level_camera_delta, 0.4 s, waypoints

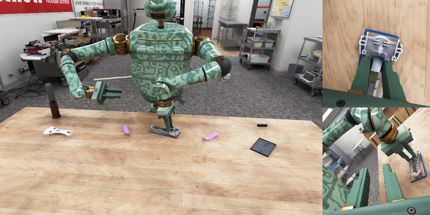R -207 383 901, 100 0 -8, -7 50 -86, 22. L 46 528 825, 19 98 -7, -37 0 -93, 19. Base. Camera 1326, 0 45 89, 100 -1 0

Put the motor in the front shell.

R500500500 L497500500501500501481
